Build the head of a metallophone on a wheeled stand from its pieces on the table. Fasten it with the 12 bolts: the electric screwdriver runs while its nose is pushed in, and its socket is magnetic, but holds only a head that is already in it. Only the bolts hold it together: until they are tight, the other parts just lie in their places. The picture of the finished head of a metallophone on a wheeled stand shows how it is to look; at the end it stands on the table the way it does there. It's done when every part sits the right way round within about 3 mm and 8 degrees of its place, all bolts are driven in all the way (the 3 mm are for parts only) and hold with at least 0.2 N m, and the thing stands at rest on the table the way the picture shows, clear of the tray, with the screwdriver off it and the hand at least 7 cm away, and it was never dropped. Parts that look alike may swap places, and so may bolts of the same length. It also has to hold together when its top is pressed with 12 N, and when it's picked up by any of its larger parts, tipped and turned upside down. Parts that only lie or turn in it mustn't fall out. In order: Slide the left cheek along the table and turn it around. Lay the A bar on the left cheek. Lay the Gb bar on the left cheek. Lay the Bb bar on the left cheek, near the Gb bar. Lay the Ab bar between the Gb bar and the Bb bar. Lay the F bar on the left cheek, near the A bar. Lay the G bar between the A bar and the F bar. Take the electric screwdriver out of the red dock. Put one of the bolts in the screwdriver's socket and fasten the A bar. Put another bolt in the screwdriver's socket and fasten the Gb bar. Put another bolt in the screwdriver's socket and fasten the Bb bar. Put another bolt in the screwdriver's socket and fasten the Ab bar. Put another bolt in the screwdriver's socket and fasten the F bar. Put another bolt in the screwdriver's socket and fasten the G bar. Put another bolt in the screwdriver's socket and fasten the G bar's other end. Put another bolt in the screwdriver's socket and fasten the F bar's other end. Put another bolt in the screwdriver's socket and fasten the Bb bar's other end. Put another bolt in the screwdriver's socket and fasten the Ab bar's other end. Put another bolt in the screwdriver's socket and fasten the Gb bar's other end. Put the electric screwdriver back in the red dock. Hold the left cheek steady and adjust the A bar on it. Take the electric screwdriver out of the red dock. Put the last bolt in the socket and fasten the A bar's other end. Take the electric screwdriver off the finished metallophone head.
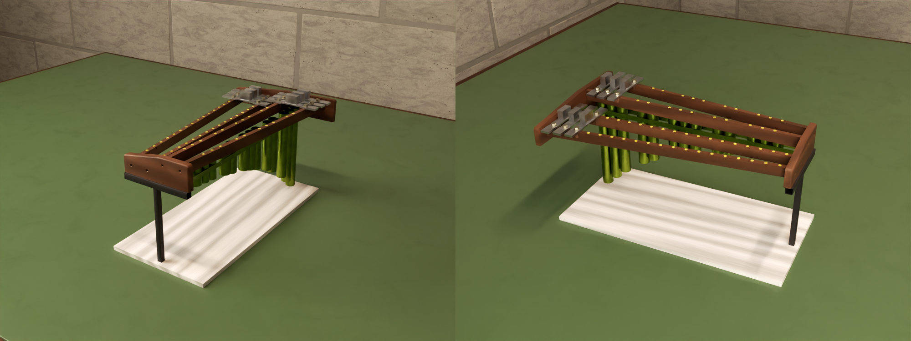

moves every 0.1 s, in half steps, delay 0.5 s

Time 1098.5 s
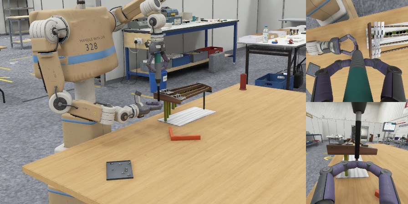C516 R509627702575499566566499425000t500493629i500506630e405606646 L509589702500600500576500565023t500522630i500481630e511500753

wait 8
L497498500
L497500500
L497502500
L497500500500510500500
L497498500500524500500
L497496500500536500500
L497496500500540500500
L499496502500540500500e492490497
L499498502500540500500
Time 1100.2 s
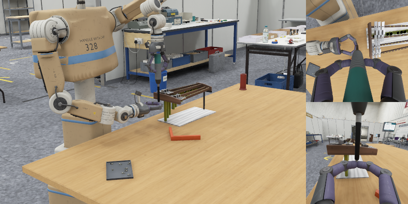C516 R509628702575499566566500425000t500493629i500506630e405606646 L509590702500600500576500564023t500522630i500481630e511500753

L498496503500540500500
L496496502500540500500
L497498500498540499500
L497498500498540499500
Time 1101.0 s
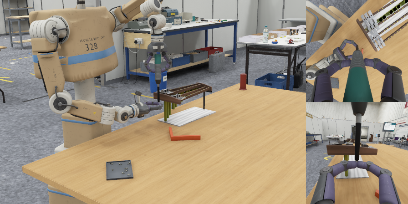C516 R509628702575499566566499425000t500493629i500506630e405606646 L508590701500600500599500515023t500522630i500481630e510497752

L496496502500540497500e491490495
L499496502498540499500
L499496502500538500500
L499496502500538500500
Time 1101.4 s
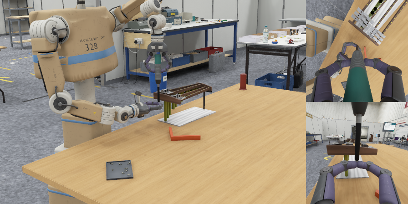C516 R509628702575499566566499425000t500493629i500506630e405606646 L508590701500600500598500482023t500522630i500481630e509496752

L497496500500532500500
hold
hold
hold
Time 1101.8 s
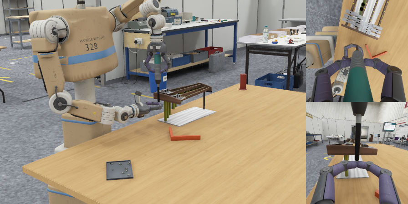C516 R509627702575499566566499425000t500493629i500506630e405607646 L508590701501600500590499457023t500522630i500481630e507495752

hold
hold
hold
hold
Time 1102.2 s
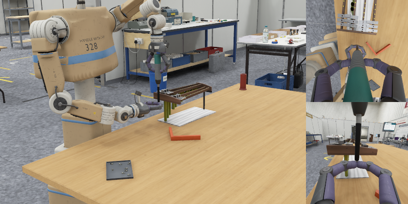C516 R509627702575499566566499425000t500493629i500506630e405607646 L508590701501600500582500442023t500522630i500481630e507494751

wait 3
L499496502500496500500
L499496502500480500500
L497496500498466499500
L499496502498460499500
L499496502500460500500e501504498
L498498499500460500500
L498498499500460500500
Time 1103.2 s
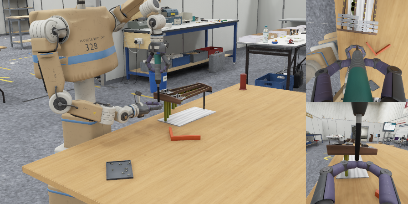C516 R509628702575499566566499425000t500493629i500506630e405607646 L508590701500600500585500447023t500522630i500481630e507494752

L497496500500458500500
L499496502500460500500
L497496500500460500500
L497496500500460500500
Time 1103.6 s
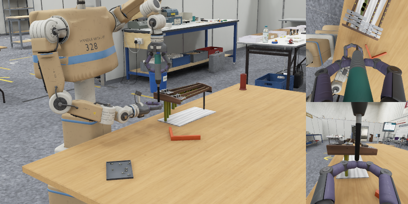C516 R509628702575499566566499425000t500493629i500506630e405607646 L508590701500600500596500473023t500522630i500481630e508495752

L497496500500460500500
L499496502500462500500
L499496502500460500500
L499496502501460498500e500502497
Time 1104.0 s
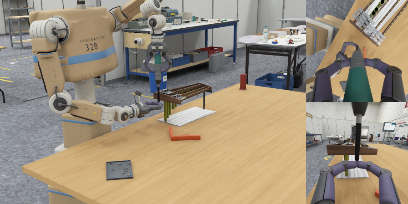C516 R509628702575499566566499425000t500493629i500506630e405607646 L508590701500600500600500507023t500522630i500481630e509497752

L497496500501460498500
L497496500500460500500
L497498500500460500500
L499498502500466500500
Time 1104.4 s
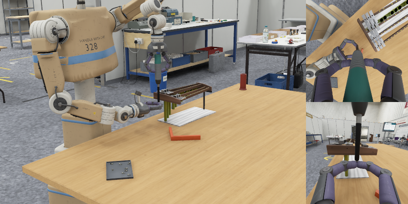C516 R509628702575499566566499425000t500493629i500506630e405607646 L508590701500600500593500536023t500522630i500481630e510499752

L497496500500482500500
R497500500 L497496500
hold
hold
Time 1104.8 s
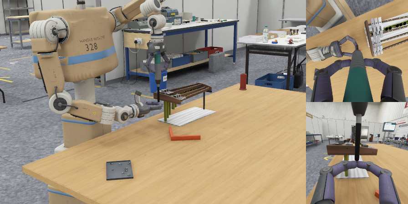C516 R509627702575499566566499425000t500493629i500506630e405607646 L509590701500600501581500558023t500522630i500481630e511500752

hold
hold
hold
hold
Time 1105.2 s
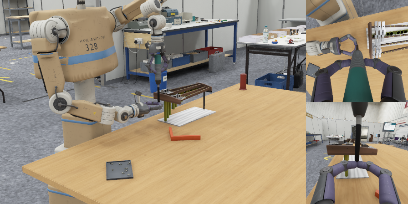C516 R509628702575499566566499425000t500493629i500506630e405607646 L509590701500600501576500565023t500522630i500481630e511501752

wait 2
L497494500500508500500
L497496500500522500500
L499496502500534500500
L498496503498540499500
L496496502498540499500e494488498
L496496502500540500500
L497496500500540500500
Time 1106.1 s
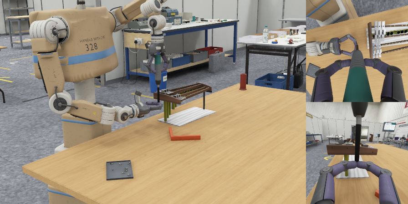C516 R509628702575499566566499425000t500493629i500506630e405607646 L508590701500600501579500561023t500522630i500481630e511500752

L499496502500540500500
L499494502501540498500
L499496502501538498500
L497496500500538500500
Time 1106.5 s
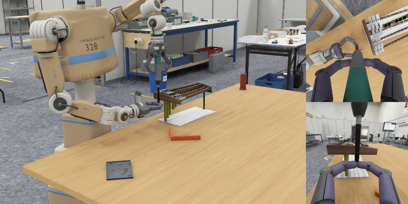C516 R509628702575499566566500425000t500493629i500506630e405606646 L508591701500600500593500537023t500522630i500481630e510498752

L497496500498540499500
L498496503498540499500
L498496503500540500500
L499496502500540500500
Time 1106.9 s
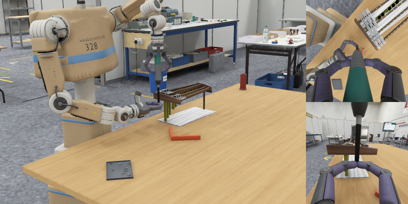C516 R509628702575499566566499425000t500493629i500506630e405606646 L508591701500600501600499504023t500522630i500481630e509497752

L497496500500540500500e491490495
L497496500500538500500
L497496500498540499500
L499496502498532499500
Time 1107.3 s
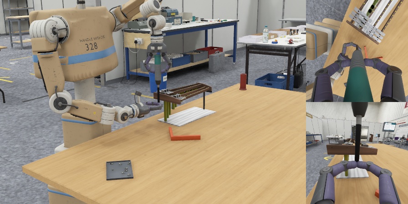C516 R509628702575499566566499425000t500493629i500506630e405606646 L508591701500600500597500475023t500522630i500481630e509496752

L499496502500518500500
hold
hold
hold
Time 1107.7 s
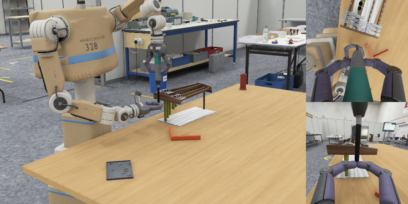C516 R509628702575499566566499425000t500493629i500506630e405606646 L508591701500600500588500452023t500522630i500481630e507494751

hold
hold
hold
hold
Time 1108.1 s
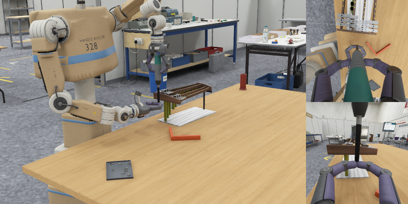C516 R509628702575499566566499425000t500493629i500506630e405606646 L508591701500600500581500442023t500522630i500481630e507494751

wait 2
L497496500500490497500
L497496500500474497500
L497496500500464500500
L499496502500460500500
Rt500504498 L499496502500458500500
L496496502500460500500
L496496502500460500500
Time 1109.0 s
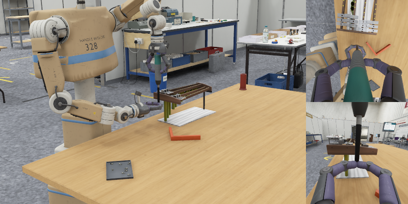C516 R509628702575499566566499425000t500493629i500506630e405606646 L508591701501600500586499449023t500522630i500481630e507494751

L497496500500460500500
L499494502500460500500e500502500
L499494502500460500500
L499494502500460500500
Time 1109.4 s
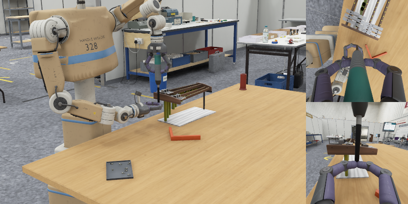C516 R509628702575499566566499425000t500493629i500506630e405606646 L508591701501600500596500473023t500522630i500481630e509496752

L498494499500460500500
L498496499500460500500
L497496500500460500500
L499496502498460499500
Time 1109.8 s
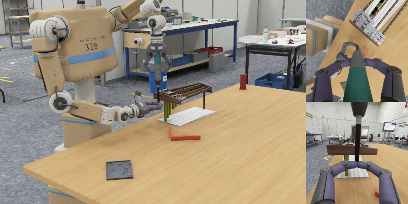C516 R509628702575499566566499425000t500493629i500506630e405607646 L508590701500600501600500505023t500522630i500481630e509497752

L499496502500460497500
L499496502500460500500
L497496500500462500500
L499496502500470500500
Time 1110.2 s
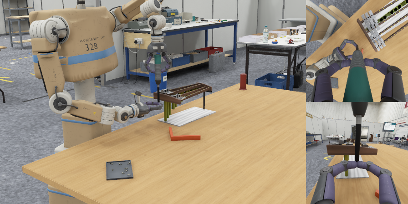C516 R509628702575499566566500425000t500493629i500506630e405607646 L508590701500600501594500534023t500522630i500481630e510499752

hold
hold
hold
hold
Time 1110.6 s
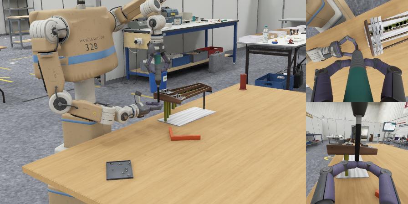C516 R509628702575499566566499425000t500493629i500506630e405607646 L509590702500600500582500557023t500522630i500481630e512500753

hold
hold
Ri500491493
hold
hold
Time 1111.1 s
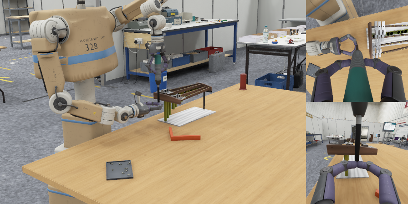C516 R509628702575499566566499425000t500493629i500506630e405607646 L509590702500600500576500564023t500522630i500481630e512501753

hold
L497496500500506500500
L497494500500522500500e494490495
L497494500501534498500
L497496500501540498500
L496496502500540500500
Rt500505497 L496496502500540500500
L498496503500540500500
Ri500491494 L499496502500540500500
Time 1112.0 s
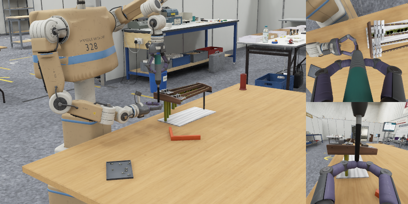C516 R509628702575499566566499425000t500493629i500506630e405606646 L509590701500600500584499554023t500522630i500481630e511499752

L499496502500540500500
L497496500500540500500
L497496500498540499500
L497496500498540499500e491490498
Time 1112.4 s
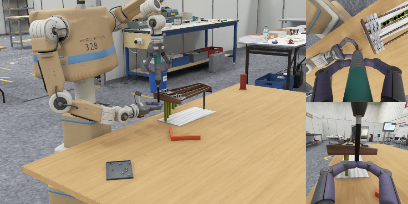C516 R509628702575499566566499425000t500493630i500506630e405606646 L508590701500600501595499530023t500522630i500481630e510498752

L499496502500538500500
L498496503500538500500
Rt500505497i500492496 L496496502500540500500
R499496502 L498496503500540500500
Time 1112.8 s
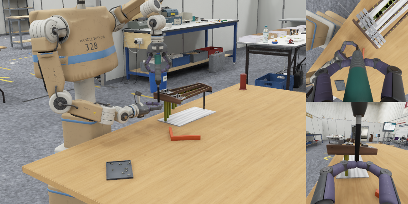C516 R509628702575499566566499425000t500493630i500506630e405606646 L508590701500600501600500501023t500522630i500481630e510497752

Ri500493496 L499496502500540500500
R499498502t500503499i500495498 L499496502500540500500
Ri500495497 L497494500500532500500
Rt500504498i500494497
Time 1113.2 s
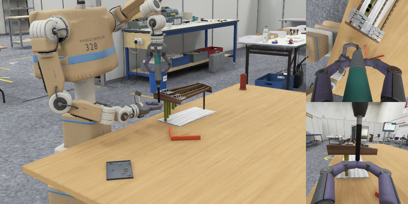C516 R509628702575499566566500425000t500494629i500504629e405606646 L508591701500600500596500472023t500522630i500481630e508495752

R497496500t500505497i500493496 L497496500500504500500
Ri500492495
Rt500506497
hold
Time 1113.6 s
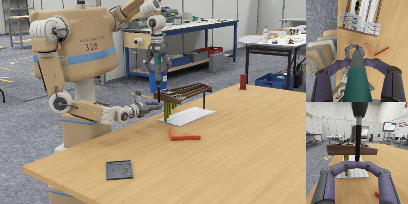C516 R509628703575499566566499425000t500494629i500504630e405606646 L508591701500600500584500445023t500522630i500481630e507494751

hold
Ri500491495 L498496503
hold
Rt500505497i500492495
Ri500491495
Rt500506496
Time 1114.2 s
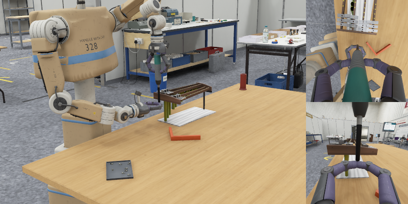C516 R509628703575499566566499425000t500495629i500504630e405607646 L508590701500600500581500442023t500522630i500481630e507494751

Rt500505497i500492495
Rt500501498i500497497
Rt500495500i500505500
Rt500492501i500508501
Ri500508501
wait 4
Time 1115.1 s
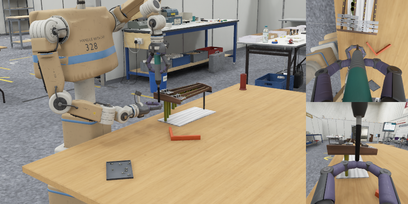C516 R509628703575499566566499425000t500492629i500506629e405607646 L508590702500600500582500442023t500522630i500481630e507494752

hold
L497494500
L497492500
L497488500
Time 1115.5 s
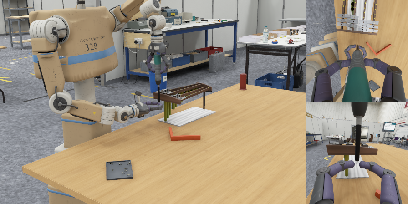C516 R509628703575499566566499425010t500487630i500513630e405607646 L508590702500600500582500442023t500522630i500481630e507494752

L497484500
L497480500
L499476502
L499470502
L499468502
L497472500
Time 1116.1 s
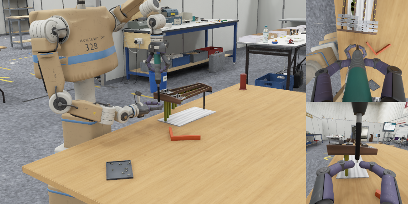C516 R509628703575499566566499425010t500487630i500513630e405607646 L508589701500600500582500442023t500522630i500481630e507494752

L497484500
Li500521487
hold
hold
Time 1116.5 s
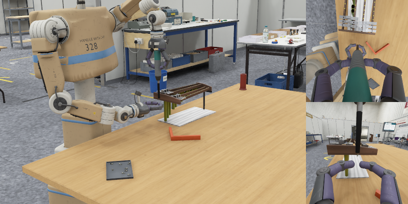C516 R509628703575499566566499425010t500487630i500513630e405606646 L508584701500600500582500442023t500522630i500481630e505491753

hold
hold
hold
hold
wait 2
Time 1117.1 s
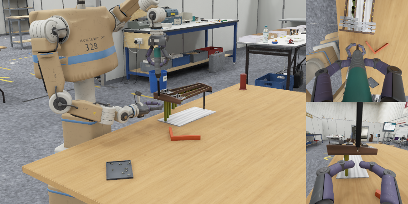C516 R509628703575499566566499425010t500487630i500513630e405606646 L508582701500600500582500442023t500522630i500481630e505490753

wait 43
L499490502498494499500
L499476502498476499500e492488504
L502462507500458500500
L508458522500442500500
L512466530499444502500
Re504498478 L508482522500468500500
Re509496462 L501492508500490500500
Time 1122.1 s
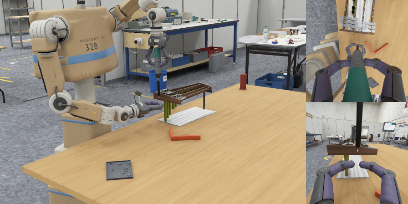C516 R509628702575499566566499425010t500487630i500513630e405606646 L508582701501600500584499445023t500522630i500481630e504489754

R498498499e511494456
R498498499500502500500e515490458
Re518488461
R499478502492502504500e508490463 L505496514500484500500
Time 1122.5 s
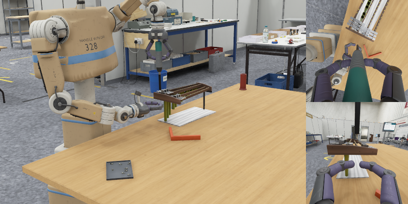C516 R509628703575499566566500425010t500487630i500513630e405606644 L510575705500600499598499479023t500522630i500481630e505487760

R498448503480506512500 L517494536500454500500
R504420508472516519500 L528494555497430500500
R517406513470524525500e515500514 L531496562497424500500
R542418520477532530500 L531498562499424502500
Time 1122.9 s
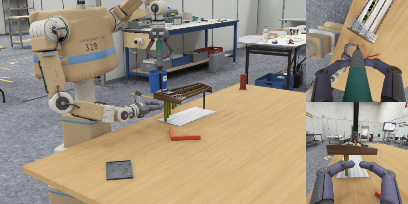C516 R509628703576499565565500424010t500487630i500513630e408605635 L510575706500600499598499481023t500522630i500481630e505487760

R568454530486536532500 L530500556499428502500e510510549
R567490531492534529500 L521508544499434502500
R540520523497524523500 L510516526500446500500
R515528509501516516500 L503522510502464501500
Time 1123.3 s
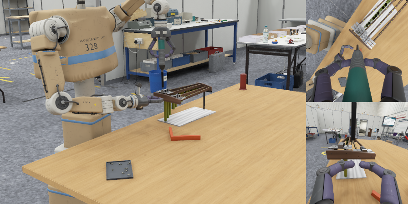C516 R510617703580516558560495420010t500486630i500513630e407604633 L515574714501600498599500517023t500522630i500481630e509489770

R502518501501508506500 L496522499502484501500
L495516496
L496506499
hold
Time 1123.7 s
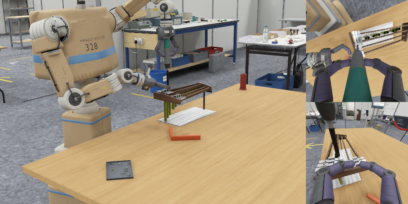C516 R523610709585538537541498409010t500486630i500513630e419603650 L521576725500600497578502562023t500522630i500481630e511492779

hold
hold
hold
hold
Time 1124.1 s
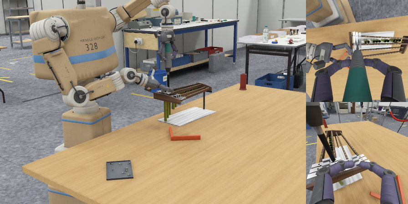C516 R524613709585542533537500407010t500486630i500513630e419603652 L521581725500600498570502571023t500522630i500481630e513495779

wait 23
L497498498
L495500496
hold
L496498499
L496502499
L496502499
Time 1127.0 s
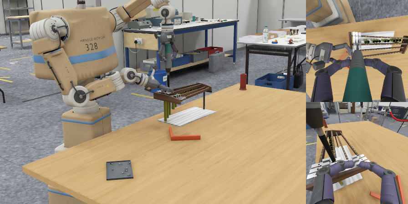C516 R524613709585542533537499407010t500486630i500513630e419603652 L521581725500600498571502571023t500522630i500481630e513495779

hold
hold
hold
hold
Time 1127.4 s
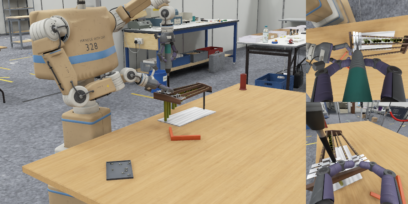C516 R524613709585542533537499407010t500486630i500513630e419603652 L521582725500600498571502571023t500522630i500481630e513495778

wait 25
L498498499
L498500499
L496502499
L496500499
hold
hold
